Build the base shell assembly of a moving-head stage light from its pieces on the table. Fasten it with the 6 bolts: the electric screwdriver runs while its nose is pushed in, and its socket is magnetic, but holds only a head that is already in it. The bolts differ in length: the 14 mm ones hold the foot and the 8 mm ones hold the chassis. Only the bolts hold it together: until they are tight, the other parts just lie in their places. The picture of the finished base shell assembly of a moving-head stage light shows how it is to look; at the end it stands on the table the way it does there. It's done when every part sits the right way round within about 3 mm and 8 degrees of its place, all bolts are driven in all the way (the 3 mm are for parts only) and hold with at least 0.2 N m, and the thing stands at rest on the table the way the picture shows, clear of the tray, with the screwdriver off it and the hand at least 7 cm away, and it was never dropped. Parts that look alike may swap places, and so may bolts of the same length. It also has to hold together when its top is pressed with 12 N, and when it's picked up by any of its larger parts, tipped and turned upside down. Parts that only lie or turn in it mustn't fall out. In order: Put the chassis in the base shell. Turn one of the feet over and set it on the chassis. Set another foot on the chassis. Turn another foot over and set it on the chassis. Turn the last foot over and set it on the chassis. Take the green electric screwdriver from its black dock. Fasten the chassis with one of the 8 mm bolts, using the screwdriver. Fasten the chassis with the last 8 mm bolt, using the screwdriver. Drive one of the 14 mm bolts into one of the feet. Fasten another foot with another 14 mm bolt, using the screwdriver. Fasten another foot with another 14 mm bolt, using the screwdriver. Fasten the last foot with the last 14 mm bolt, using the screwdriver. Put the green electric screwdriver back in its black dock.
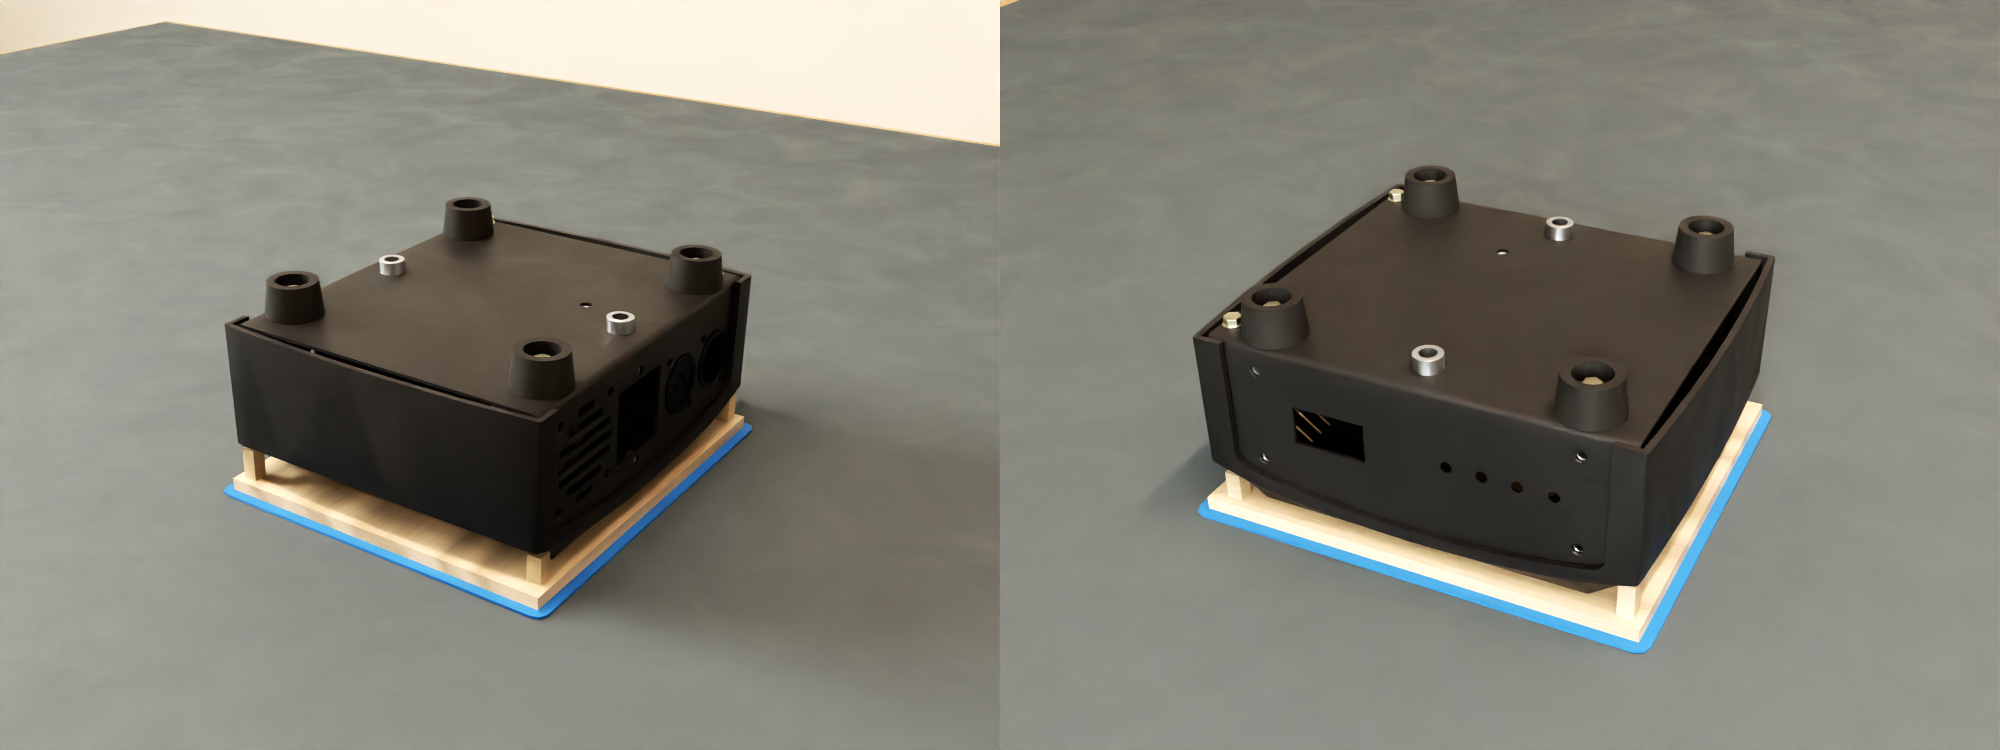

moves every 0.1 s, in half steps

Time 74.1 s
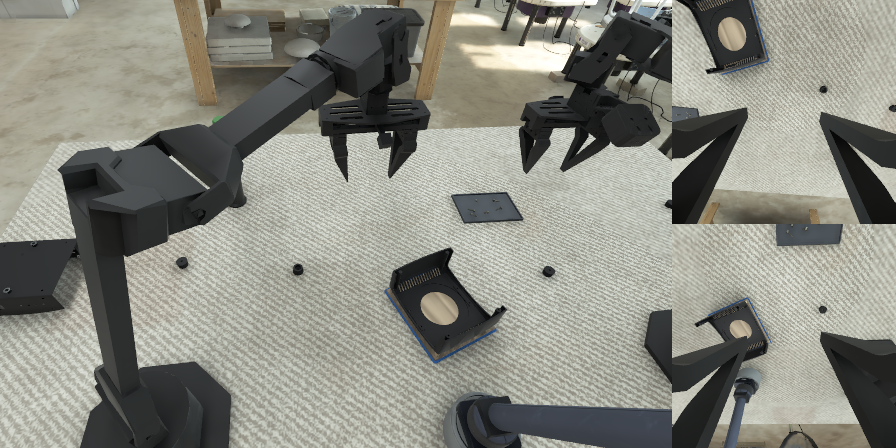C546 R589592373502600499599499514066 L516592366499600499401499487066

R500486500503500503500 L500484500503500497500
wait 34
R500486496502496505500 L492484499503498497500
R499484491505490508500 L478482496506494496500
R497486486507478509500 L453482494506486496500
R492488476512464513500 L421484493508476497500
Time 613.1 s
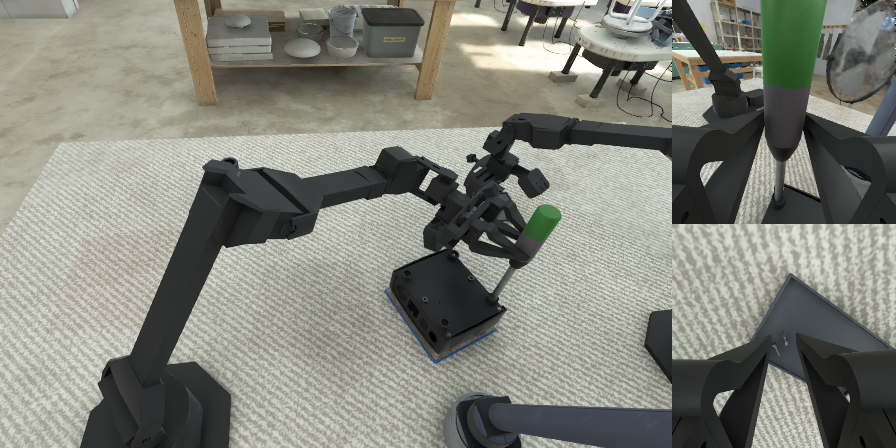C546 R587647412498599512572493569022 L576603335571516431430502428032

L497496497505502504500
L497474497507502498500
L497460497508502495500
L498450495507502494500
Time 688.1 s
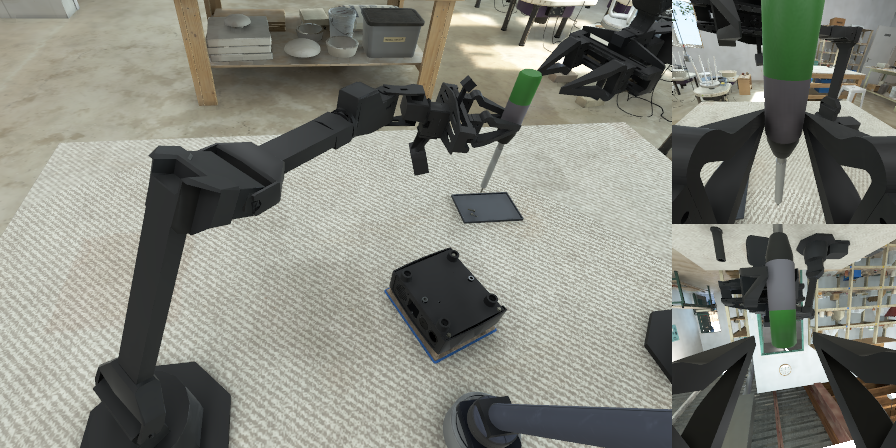C546 R578562382408525471530499405051 L576577380599512494494504400032

R456500485
R458492486502500507500
R462490487
R466486489502500505496
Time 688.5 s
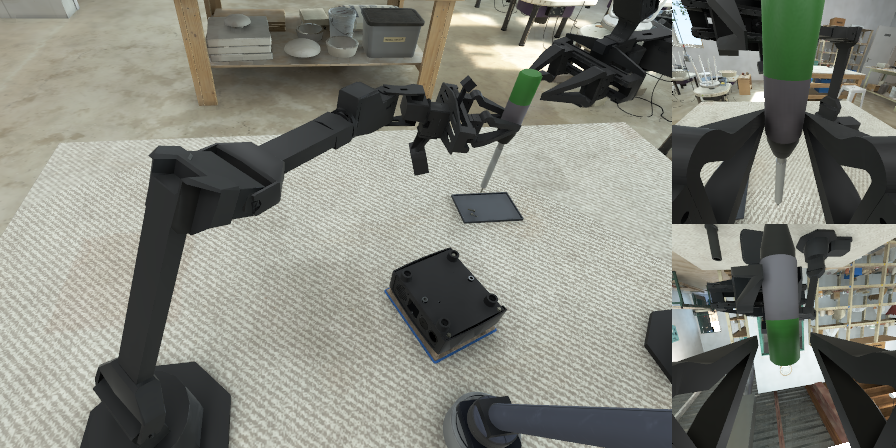C546 R572564380408524471530499405048 L576577380599512494494504400032

R472486489
R478484491
hold
hold
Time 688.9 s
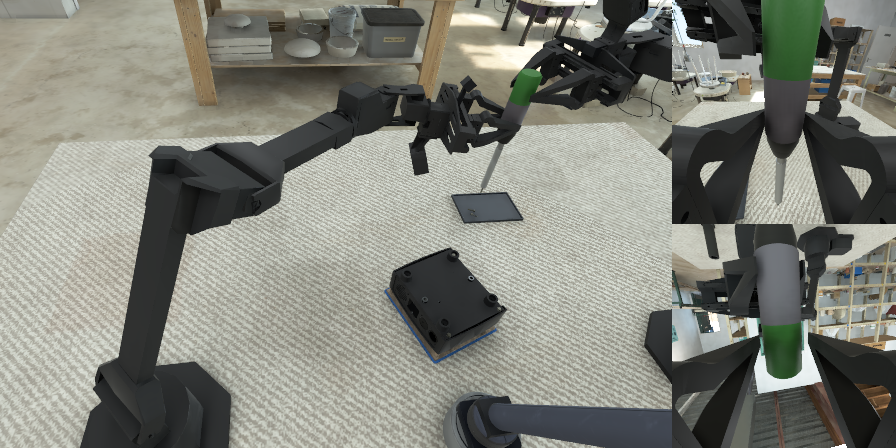C546 R568565379408524470530499405044 L576577380599512494494504400032

R496484500
R497484501503500503460
R497484501503500503460
R498484499503500503463
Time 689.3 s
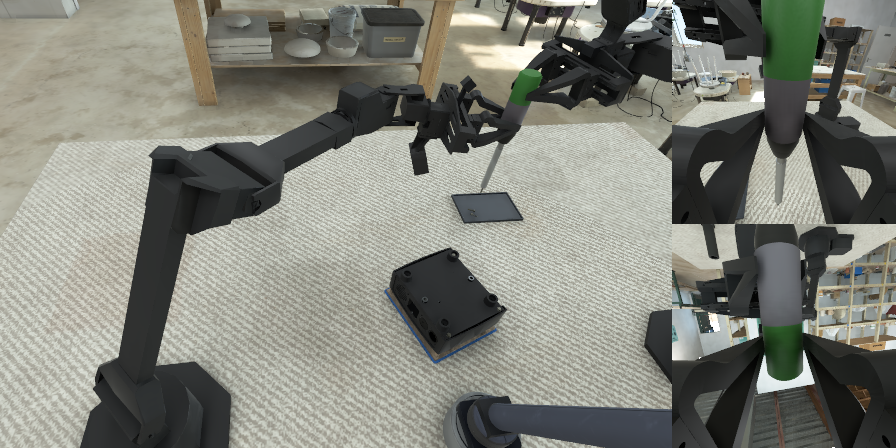C546 R568565379408524470530499405032 L576577380599512494494504400032

hold
hold
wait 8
L498464495505500493515
L498464495505500493510
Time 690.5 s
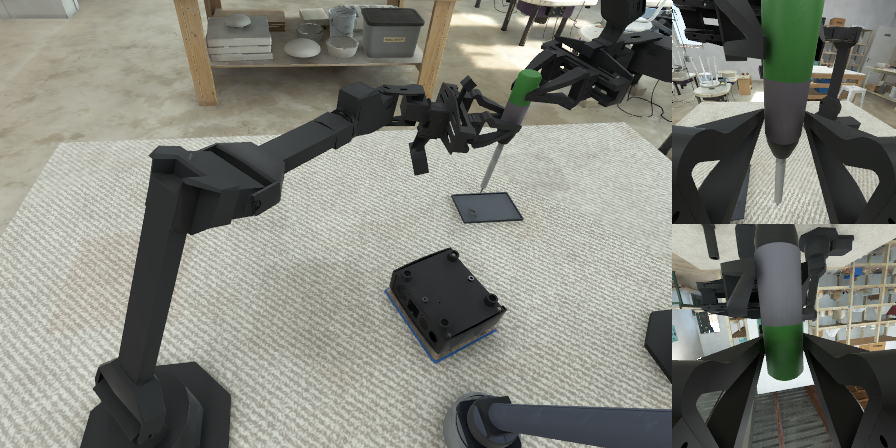C546 R568565379408525470530499405032 L576577380599512494494504400040

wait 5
L497466497504500495500
L499466497503500497500
L499466497504500500500
L501466496504500501500
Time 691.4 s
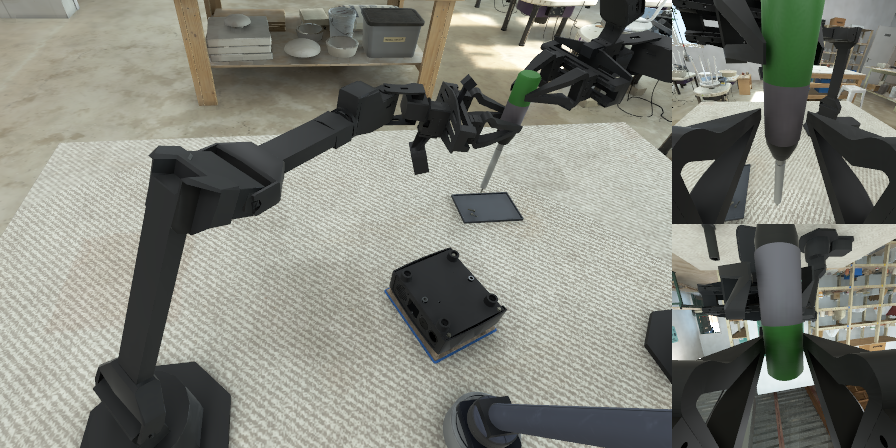C546 R568565379408525470530499405032 L576577380599512494494504400042

L501466496505500504500
L501464496505500504500
L502464494505500504500
L502466494506502502500
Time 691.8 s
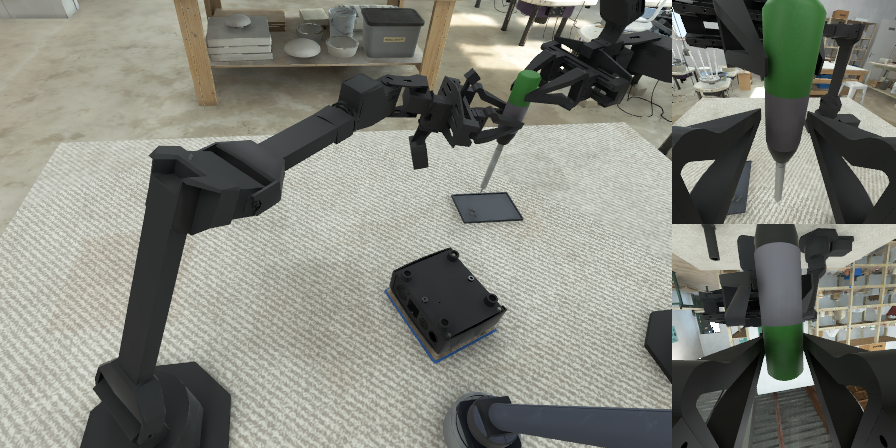C546 R568565379408525470530499405032 L576576381598517495494503400042

hold
hold
hold
hold
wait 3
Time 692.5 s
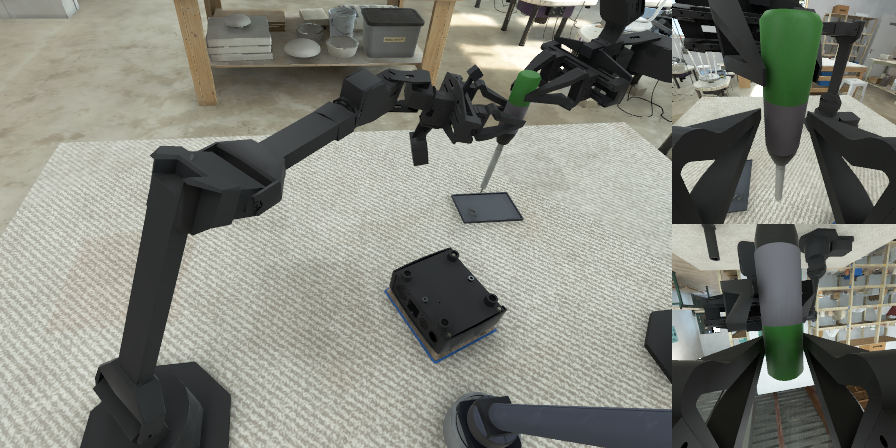C546 R568565379408525470530499405032 L576575381598518494493504400042

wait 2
L500474494
L498472493
L497468490504500495503
L495462490
L494458489505500493460
L494456489505500493460
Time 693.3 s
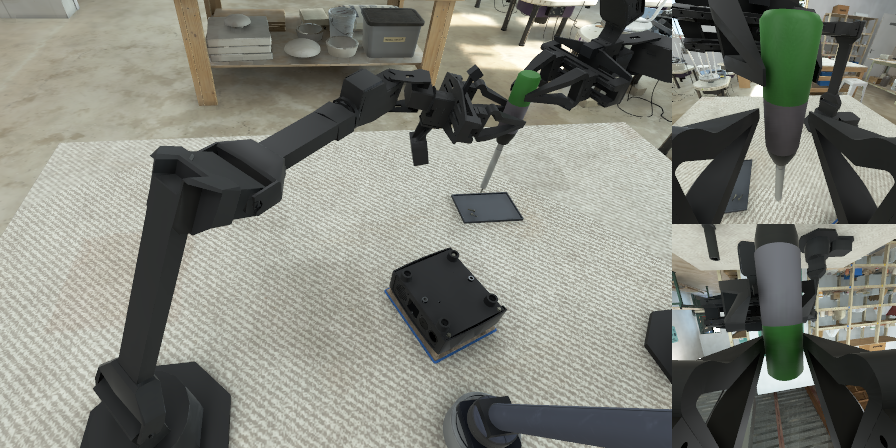C546 R568565379408525470530499405032 L576575381598518494493504400045

L494456489505500493460
L494456489505500493467
hold
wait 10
R499480497502500505518
